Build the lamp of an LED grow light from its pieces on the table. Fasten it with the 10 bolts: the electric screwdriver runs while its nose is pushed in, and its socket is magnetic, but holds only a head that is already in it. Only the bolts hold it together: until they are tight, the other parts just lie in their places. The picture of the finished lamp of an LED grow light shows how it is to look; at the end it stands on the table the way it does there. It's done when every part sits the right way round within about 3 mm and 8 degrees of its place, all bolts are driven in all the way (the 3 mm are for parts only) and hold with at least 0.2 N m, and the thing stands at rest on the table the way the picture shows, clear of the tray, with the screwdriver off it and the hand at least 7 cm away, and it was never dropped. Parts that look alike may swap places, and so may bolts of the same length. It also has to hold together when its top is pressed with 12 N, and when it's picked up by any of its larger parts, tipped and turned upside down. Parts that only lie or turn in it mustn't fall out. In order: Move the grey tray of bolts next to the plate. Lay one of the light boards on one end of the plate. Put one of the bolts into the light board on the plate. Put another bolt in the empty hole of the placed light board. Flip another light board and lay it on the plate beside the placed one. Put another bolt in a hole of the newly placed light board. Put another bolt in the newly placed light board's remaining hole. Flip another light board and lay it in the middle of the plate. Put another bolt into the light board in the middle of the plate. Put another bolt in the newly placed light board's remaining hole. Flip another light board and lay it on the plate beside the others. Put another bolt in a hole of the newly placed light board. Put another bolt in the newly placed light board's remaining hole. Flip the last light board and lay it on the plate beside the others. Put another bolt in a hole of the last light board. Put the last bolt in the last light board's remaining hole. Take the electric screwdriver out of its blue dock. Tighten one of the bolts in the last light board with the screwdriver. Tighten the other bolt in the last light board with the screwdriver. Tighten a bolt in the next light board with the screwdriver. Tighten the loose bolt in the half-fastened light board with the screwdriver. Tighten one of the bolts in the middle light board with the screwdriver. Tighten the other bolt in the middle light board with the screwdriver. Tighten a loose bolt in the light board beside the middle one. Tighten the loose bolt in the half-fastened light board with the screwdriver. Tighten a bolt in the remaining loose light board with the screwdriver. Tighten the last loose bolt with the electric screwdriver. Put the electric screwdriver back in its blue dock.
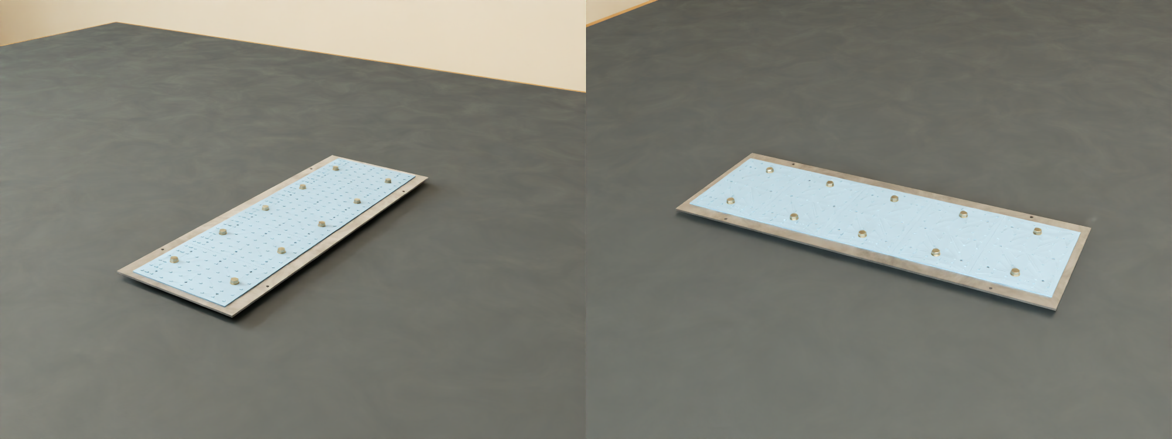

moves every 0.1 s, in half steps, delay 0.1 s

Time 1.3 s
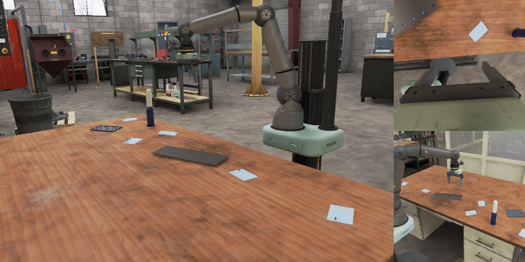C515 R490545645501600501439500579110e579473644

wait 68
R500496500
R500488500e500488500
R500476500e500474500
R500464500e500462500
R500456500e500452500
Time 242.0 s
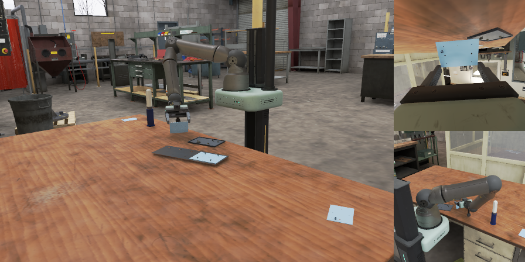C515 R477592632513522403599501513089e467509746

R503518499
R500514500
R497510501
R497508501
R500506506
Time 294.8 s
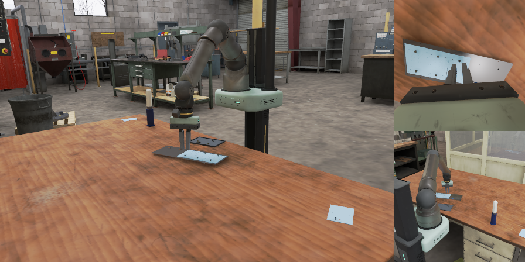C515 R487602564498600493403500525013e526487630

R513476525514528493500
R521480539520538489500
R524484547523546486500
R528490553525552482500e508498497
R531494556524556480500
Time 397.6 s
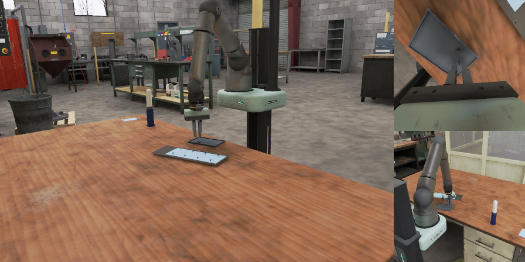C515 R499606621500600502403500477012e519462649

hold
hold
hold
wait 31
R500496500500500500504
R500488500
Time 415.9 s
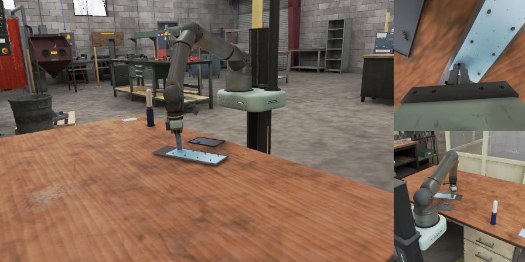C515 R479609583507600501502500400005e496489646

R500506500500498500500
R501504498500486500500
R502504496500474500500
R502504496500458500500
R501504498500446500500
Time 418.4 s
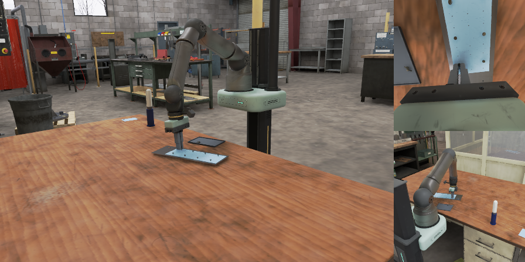C515 R480610584506600496438500421005e501484643

R502504501500516500500
hold
hold
hold
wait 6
R500504500501506498500
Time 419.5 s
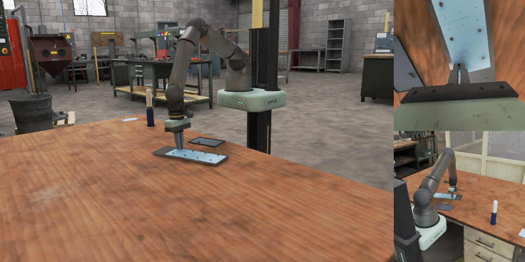C515 R480610584505600495433500426005e501484643

R500504500501518498500
R502504501500532500500
R504504502500544500500
R504504502500550500500
R506504502500552500500
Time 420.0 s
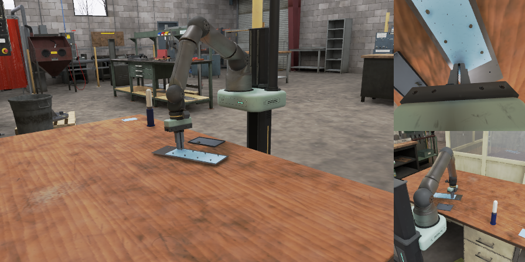C515 R480610584504600493412500452005e505482641

R506502502502552501500
R504502502503552499500
R504502502501552498500
R504502500500552500500
R504502500500552500500
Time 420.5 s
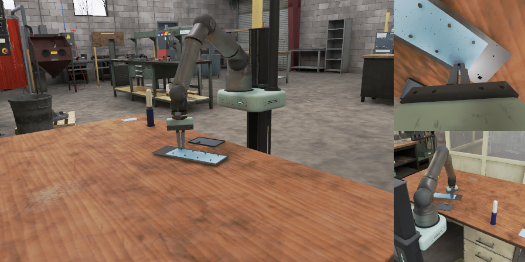C515 R481610584500600493400500502005e512480637

R506502501500552500500
R506502501501554498500
R504502502501552498500
R504502500501544498500
R503502499501534498500
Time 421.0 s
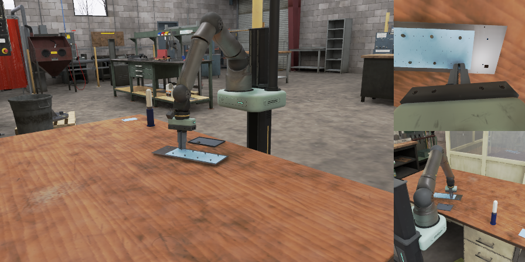C515 R482610584496600494413500549005e520480633

R503502499500520500500
R503502499500508500500
hold
hold
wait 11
R502502501500504500500
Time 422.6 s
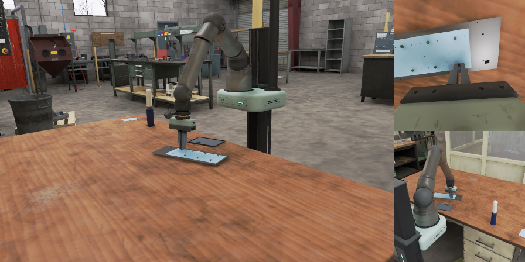C515 R482610584495600494418500557005e522480632

R503502499501514498500
R503502499501528498500
R503502497500542500500
R503502497502550501500
R503502499501552498500e537514479
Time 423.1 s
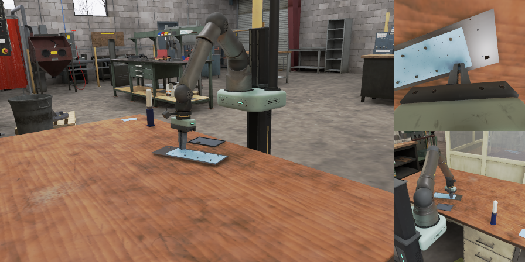C515 R483610584494600496436499577005e527481629

R503502499501552498500
R501500498500552500500
R499500497502552501500
R500500496502552501500
R500502496500552500500
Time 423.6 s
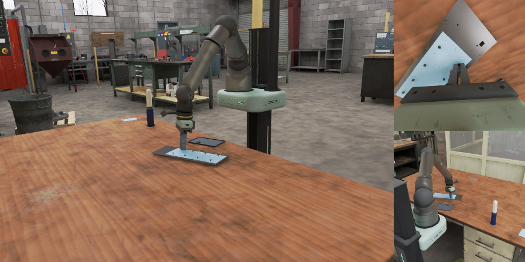C515 R483610583493600500482498598005e536486624

R502502496500552500500
R502500496500552500500
R501500498500552500500
R498500499500548500500
R500500500500536500500
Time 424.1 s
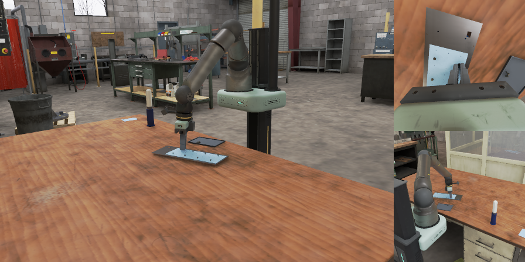C515 R483610582493600504532498595005e541490621

R501500498500522500500
R500500500500510500500
hold
hold
hold
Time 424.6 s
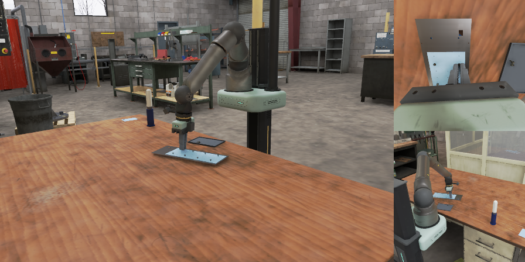C515 R483610582494600505545498589005e542491620

hold
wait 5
R501502498500510500500
R499502497500520500500
R500500496500532500500
R500500496500546500500
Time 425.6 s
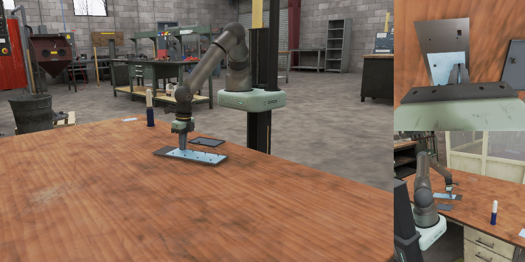C515 R483610581494600506555498584005e543493619

R500500496500552500500
R499500497500552500500
R499500497498552499500
R497500497498552499500
R496502498500552500500
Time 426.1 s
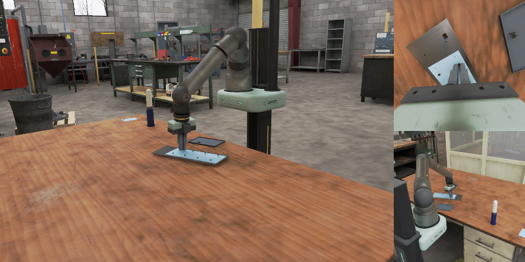C515 R482610581498600508588498547005e544497618

R496502500500552500500
R496502500500552500500
R496502500500552500500
R496502500500552500500e502518494
R495502502500552500500
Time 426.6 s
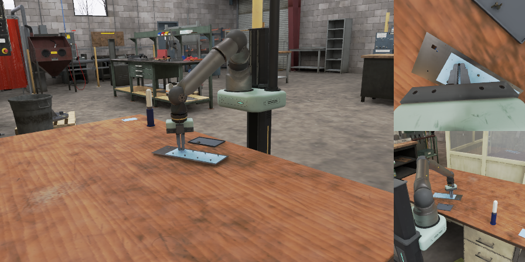C515 R481610581502600508600498498005e544501617

R496502500500544500500
R497502501500534500500
R498502499502520501500
R500500500
R500498500
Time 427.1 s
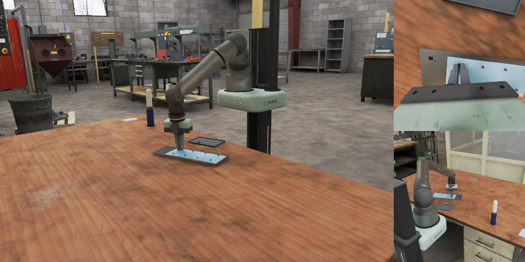C515 R480610581505600508594498466005e544503616

hold
hold
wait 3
R500500500498500499514
R500500500498500499508
R500500500500500500500
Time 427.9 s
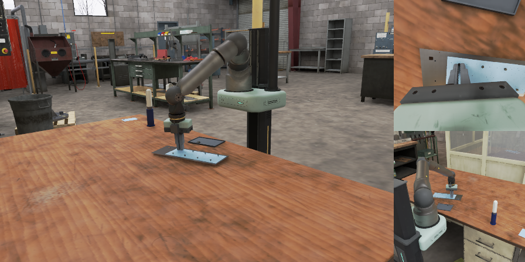C515 R480609581505600507594498466016e543503616

hold
R500498500
R499492502
R500484500
R501478498
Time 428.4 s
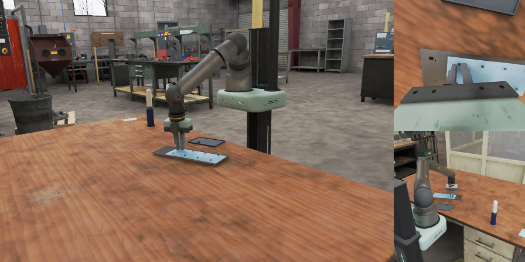C515 R480608581505600507594498466013e544501617

R499478497
R498484499
R498490499
hold
R500498500
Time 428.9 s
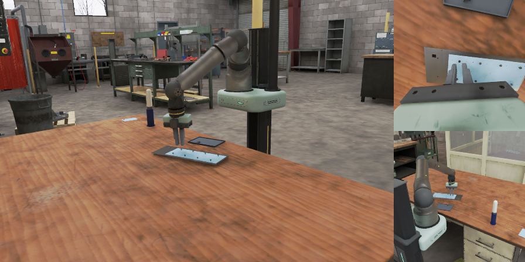C515 R480604580505600507594498466013e544499617

hold
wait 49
R500494500500500500540
R500484500500500500540
R501466503500498500540
R499444508500496500540
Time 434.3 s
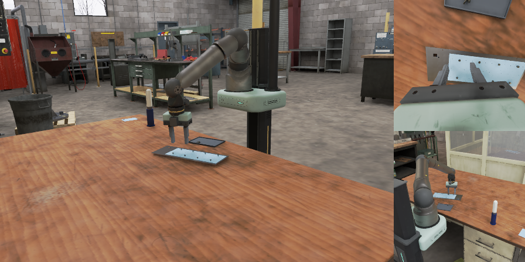C515 R480600581505600507594498467061e545496618

R494426513499494502540
R489416519499492502514e514450517
R490408518500490500500
R490404513500490500500
R488404512500490500500
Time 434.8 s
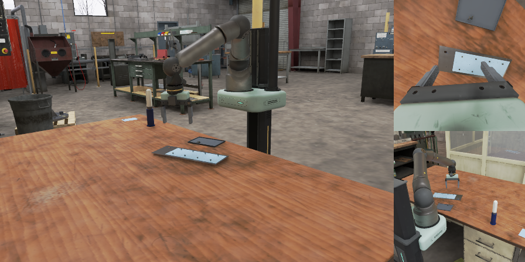C515 R478576585503600506597499474104e548482624

R488404517500488500500
R493404517499488502500
R498404514501490503500
R497414518502490501500e509462525
R486430529500490500500
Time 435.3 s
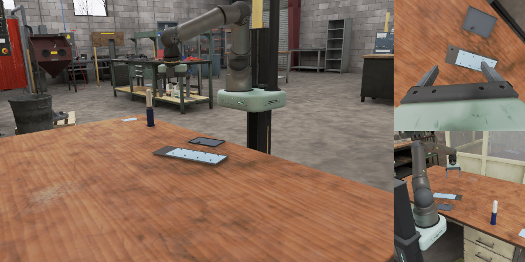C515 R476549589501600506599500485104e550468632

R475450544498490499500
R465470561500492500500
R461488575500492500500
R456500583500492500500
R453504584500492500500e478484521
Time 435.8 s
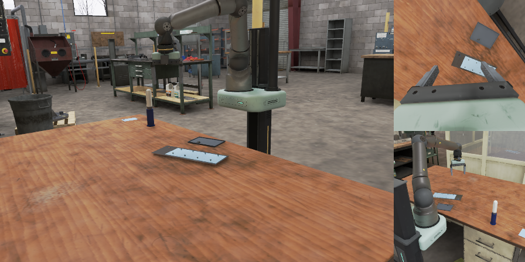C515 R466542607501600505600500493104e546459640

R452504582500492500500
R454502582500492500500
R454502587500492500500
R456498588500492500500
R456496588500492500500
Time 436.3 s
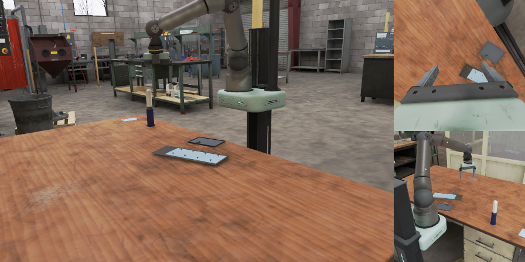C515 R454543631501600505600499502104e537455647

R453494589499492502500
R450496587499492502500e461496520
R450498585500494500500
R454500587500494500500
R458500588500492500500
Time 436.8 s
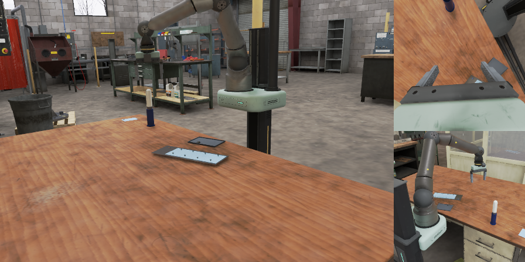C515 R440542655500600504600499509104e526453654

R460502587500492500500
R459502585500492500500
R461500581498492499500
R459500580498492499500
R459500585500492500500
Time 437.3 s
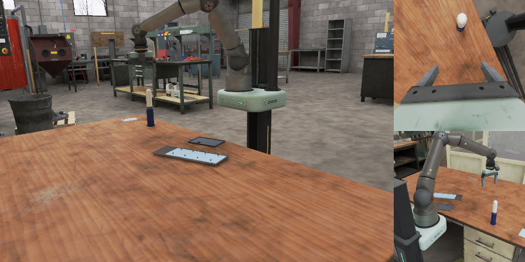C515 R429542679501600503599499517104e513454663

R459500587499492502500
R459500587499492502500e452516530
R457500586500492500500
R456498588500492500500
R457498590500494500500
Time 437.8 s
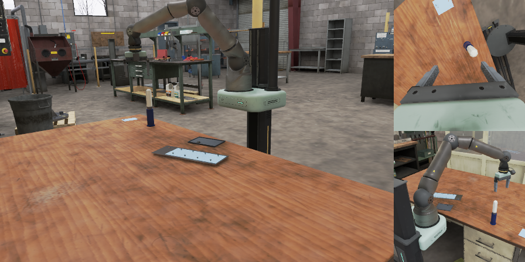C515 R417542703501600502597499525104e500458673

R456500588500494500500
R456506583500492500500
R456508583499492502500
R460516574497492501500
R469530563500490500500
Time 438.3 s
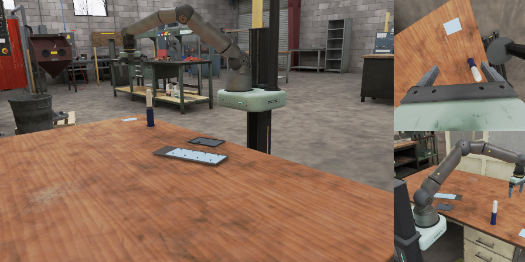C515 R405544727501600501595499532104e485466688

R478550547500490500500
R480570533499490502500
R483586523499488502500e468546514
R490594518498488499500
R493594517498488499500
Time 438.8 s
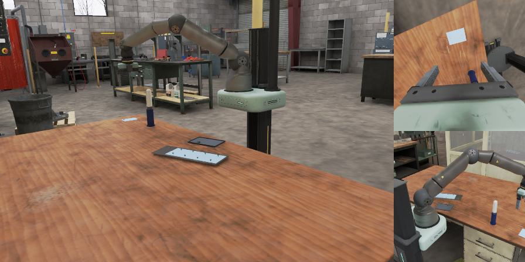C515 R400564736501600500591499542104e476478695

R492592518499488502500
R495592517500488500500
R495592517500490500500
R494584519499492502500
R496574514500492500500
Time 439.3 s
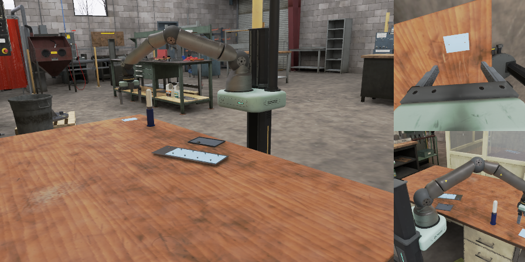C515 R398590741501600499586499551104e469491701

R499560508500494500500
R498544504
R498528499
R499520497e494514493
R499510497
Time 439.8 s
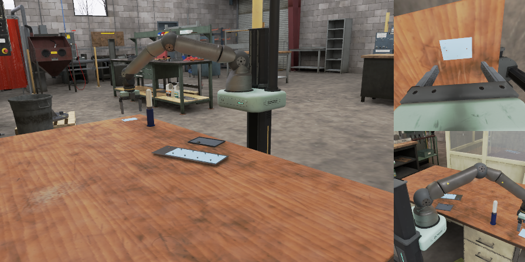C515 R398601742501600499585499553104e467499702

hold
hold
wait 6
R500500500500500500495
R500506500
R498514499
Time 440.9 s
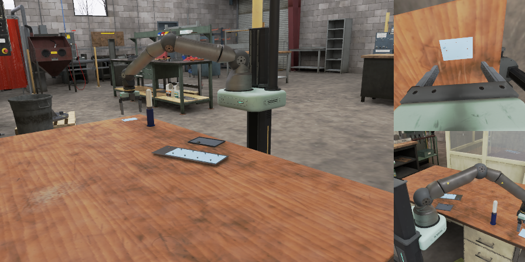C515 R398602742501600499584499553099e466499702

R497526501
R497534501497500501500
R497536501
R500530500
R499522497
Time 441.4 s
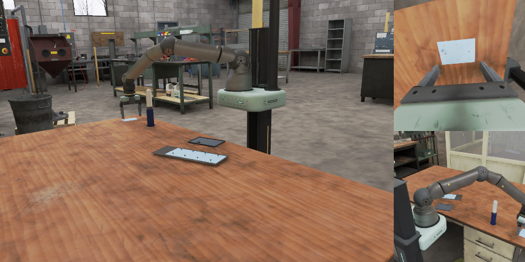C515 R397610742501600498584500554099e465505704

R498516499
R497510501
R498506499
hold
R500502500500498500500
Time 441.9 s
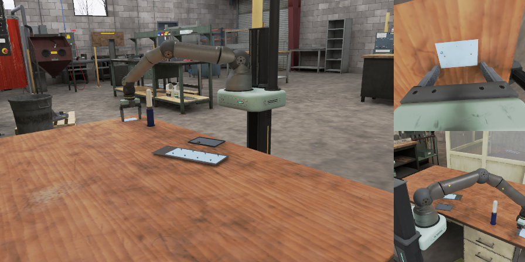C515 R397613742501600498585500553099e464507704

hold
R500502500
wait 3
R500502500500500500496
hold
R500502500500500500496
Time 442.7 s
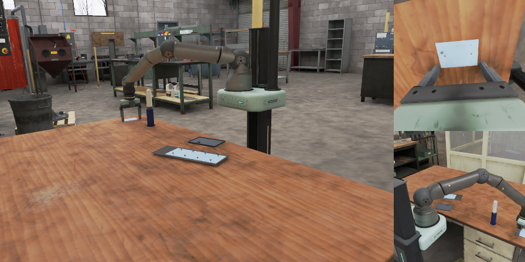C515 R397613742501600499584500554095e464507704

hold
R500502500500500500496
hold
R500502500500500500496
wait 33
R500500500
R501496498
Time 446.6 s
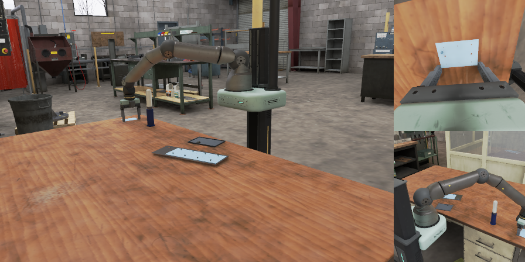C515 R397613742501600499584500554089e464507704

R501486498
R498472499
R497456501
R500446500
R505436493500494500500
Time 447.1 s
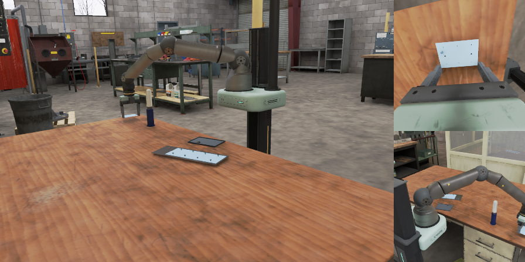C515 R397603741501600499584500554089e466500703

R509430484500488500500
R514426471500482500500
R518426462501476498500e527442468
R523424456501470498500
R527422453501466498500
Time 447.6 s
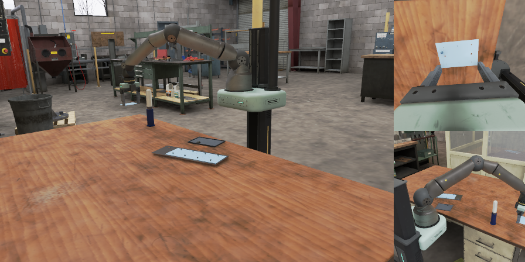C515 R401583733501600499572500570089e473483696

R527420453501466498500
R526420450501466498500
R525420446500466500500
R527420442498466499500
R529426443499464497500e549452477
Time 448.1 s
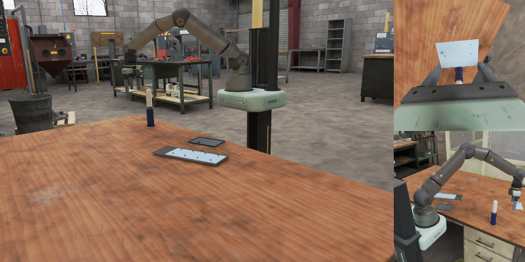C515 R409560718501600499544500590089e486465689

R530432445501460498500
R532442440501456498500
R534450432500452500500
R535458424500450500500
R539462419501448498500
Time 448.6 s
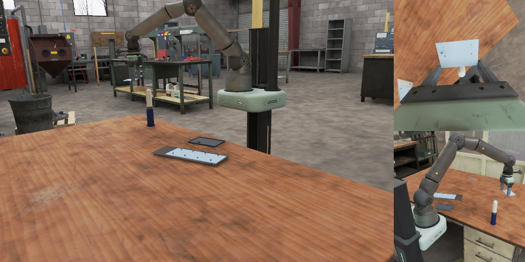C515 R418545700502600500502500600089e501453685

R543468420502448496500
R545474426503448493500
R546490428509448484500
R544510428516448478500
R542528427520448474500
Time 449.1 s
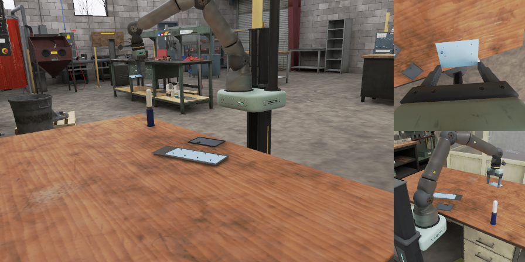C515 R431540679511599510452496588089e509449679

R543538429524448469500e484538436
R542540433527450468500
R542542433528452471500
R539550440531456474500
R532558446535460478500
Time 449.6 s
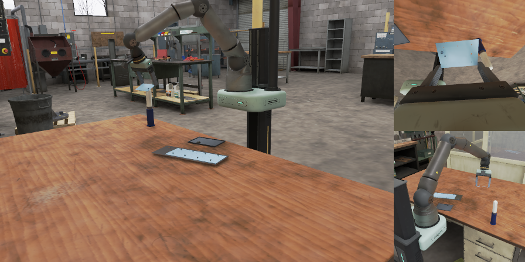C515 R442552661525586544416497554089e505461661

R524562454538464483500
R520564459540466487500
R520568459541466489500
R521570457543468492500
R522570459543468492500
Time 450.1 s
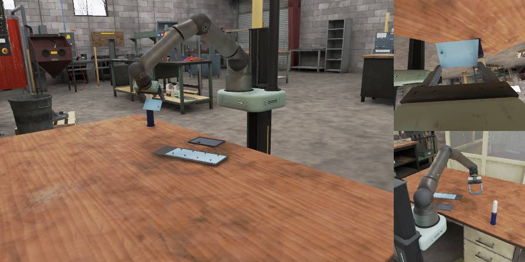C515 R448569649514559580403494522089e506485639

R522572459543468490500
R520572459541468491500
R515568459538470492500
R513562464531476494500
R508554471522484494500
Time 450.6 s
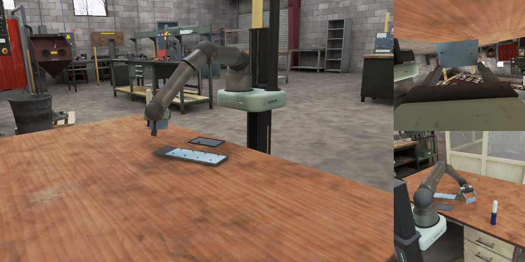C515 R453588638492525597400499492089e512516625

R504540485512490497500
R500530496
R500518500500498500500
R502512501
R502508501
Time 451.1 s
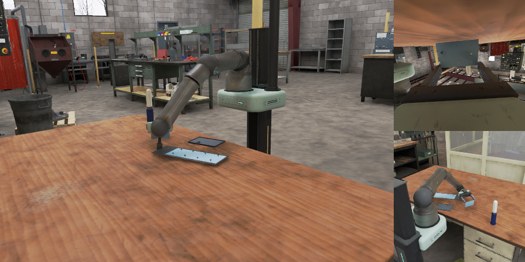C515 R454596636488519597401501487089e513526624

R500506500
R499504493
R501502487
R504502486
R502502486
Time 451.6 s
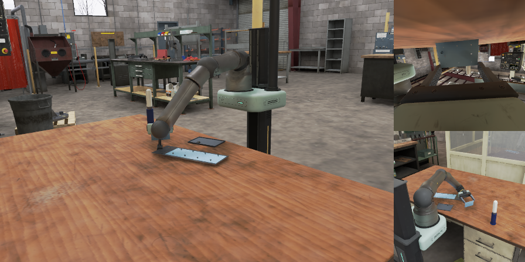C515 R454597634488519597401501487089e513528624

R502504486
R501504487
R502504486
R503502484496500500500
R503504484492500499500
